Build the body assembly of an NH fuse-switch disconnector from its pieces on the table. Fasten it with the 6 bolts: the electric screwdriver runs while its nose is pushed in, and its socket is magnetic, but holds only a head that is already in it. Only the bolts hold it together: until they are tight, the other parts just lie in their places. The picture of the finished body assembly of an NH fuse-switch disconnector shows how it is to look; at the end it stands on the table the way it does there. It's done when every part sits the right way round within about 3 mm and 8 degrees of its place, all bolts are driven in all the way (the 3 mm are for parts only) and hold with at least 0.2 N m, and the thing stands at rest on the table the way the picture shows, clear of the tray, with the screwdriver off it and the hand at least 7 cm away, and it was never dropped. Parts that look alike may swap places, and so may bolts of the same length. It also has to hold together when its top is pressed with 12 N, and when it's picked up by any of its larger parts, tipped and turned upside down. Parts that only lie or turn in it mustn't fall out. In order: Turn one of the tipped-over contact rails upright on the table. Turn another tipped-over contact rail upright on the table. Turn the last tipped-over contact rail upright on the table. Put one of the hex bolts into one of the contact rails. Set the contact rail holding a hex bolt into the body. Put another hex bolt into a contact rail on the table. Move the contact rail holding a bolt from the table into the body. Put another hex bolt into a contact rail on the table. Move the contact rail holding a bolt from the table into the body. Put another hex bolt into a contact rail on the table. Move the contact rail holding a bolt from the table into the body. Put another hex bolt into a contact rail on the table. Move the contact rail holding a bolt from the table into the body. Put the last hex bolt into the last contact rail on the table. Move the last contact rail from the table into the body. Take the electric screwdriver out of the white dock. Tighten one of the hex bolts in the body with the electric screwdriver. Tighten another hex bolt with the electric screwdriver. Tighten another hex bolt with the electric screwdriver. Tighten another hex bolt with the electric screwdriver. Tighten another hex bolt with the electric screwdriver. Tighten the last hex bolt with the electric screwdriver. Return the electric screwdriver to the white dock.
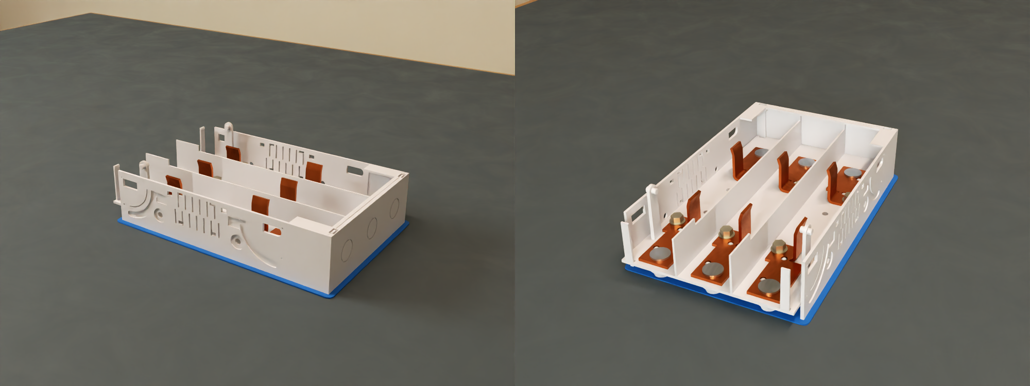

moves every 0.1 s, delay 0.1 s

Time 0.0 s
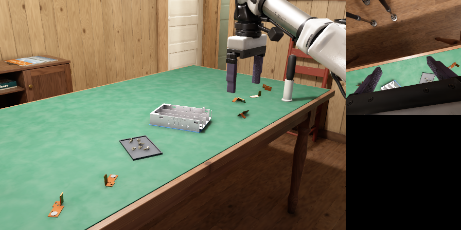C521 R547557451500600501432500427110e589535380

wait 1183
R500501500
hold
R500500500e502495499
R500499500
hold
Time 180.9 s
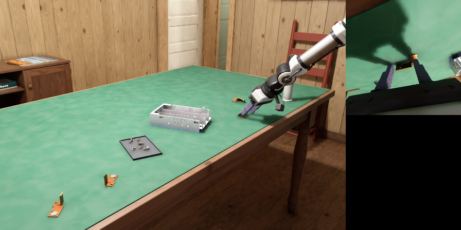C521 R576614558454579540427491433048e662506507

hold
hold
hold
R500500500500500500496
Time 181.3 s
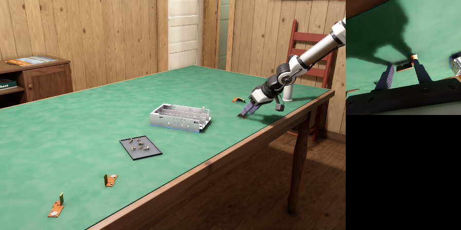C521 R576614558453579540427491433048e662506507

hold
R500500500500500500496
hold
R500500501500500500496
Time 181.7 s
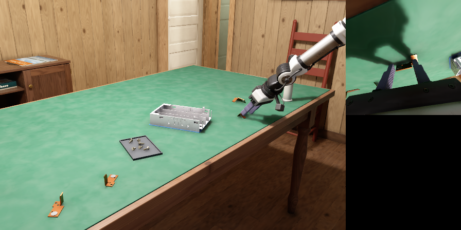C521 R576614558453579540427491433044e662505507

hold
R500500500500500500496
hold
R500501499500500500496
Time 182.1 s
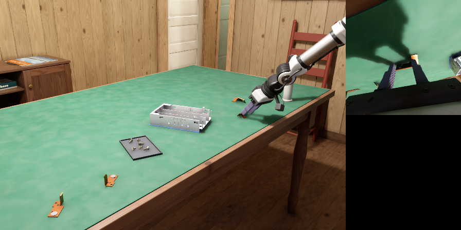C521 R576614559453579540427491433039e662505507

hold
R500501500500500500505
hold
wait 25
Re501502499
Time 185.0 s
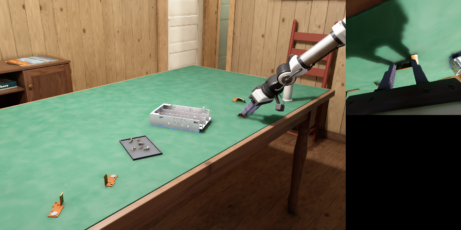C521 R576614558453579540427491433039e662505507

Re505507497
Re509513494
Re512517492
Re514520492
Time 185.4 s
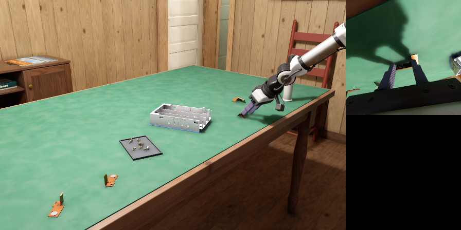C521 R576614558453579540427491433039e665508506

R500499500e513518494
R500495500
R499489500499500499500
R499482499498500499500e500484501
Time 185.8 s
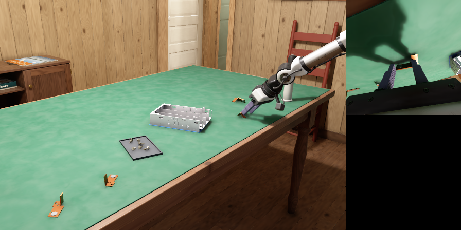C521 R576613558453579540427491433039e669514503

R499480499495502499500
R498479497490503499500
R496480496486504498500e481457516
R494482494482505497500e482468516
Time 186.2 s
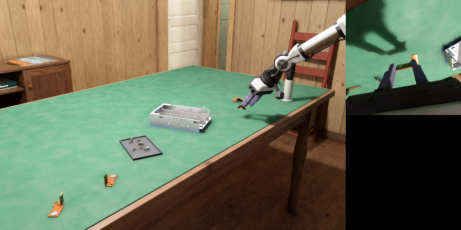C521 R575604557456584533425485436039e667503506

R493483492479505496500e485481513
R493484491477506495500e487489511
R493484492477506495500e486494510
R493483493478506494500e484498510
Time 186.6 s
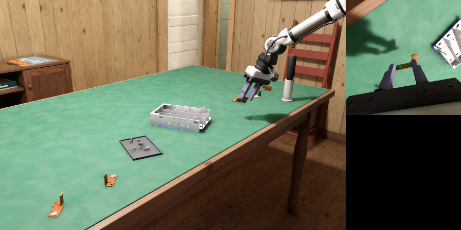C521 R572597554463593508418472450039e660493511

R494484493479506494500e483500510
R495486493481506494500e483502510
R495489494485505494500e486502509
R497492497490503496500e490503506
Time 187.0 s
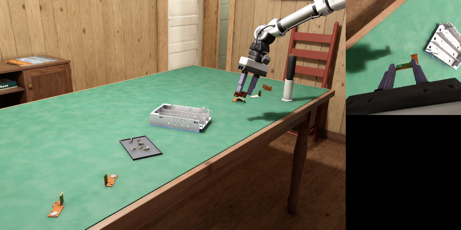C521 R569590551471594483412467467039e654493516

R499495498494502498500
hold
hold
hold
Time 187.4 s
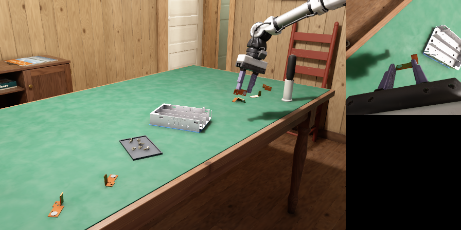C521 R569589550473594477410467471039e651493517

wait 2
B500498500
B500492500
B501483500
B501474500
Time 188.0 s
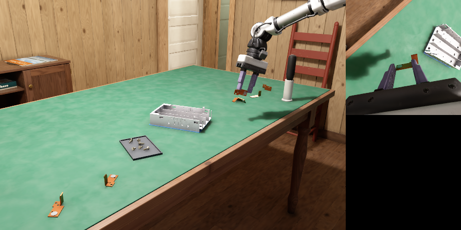C521 R570589552474594477410468471039e652493518

B501469500
R500499501 B501468500
B501472499
B500478499
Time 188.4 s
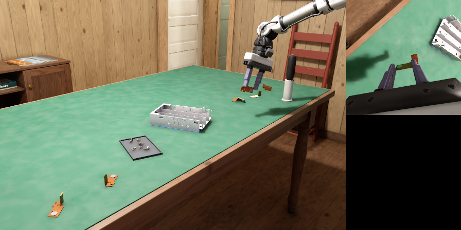C521 R579589562473594477410467471039e660493528

B500488500
hold
hold
hold
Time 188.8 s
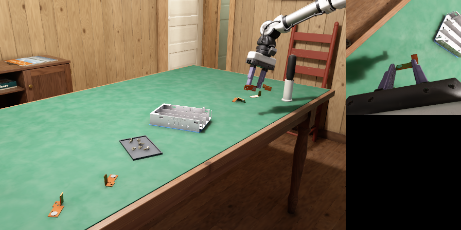C521 R582589566473594477410467471039e664493533

hold
hold
hold
hold
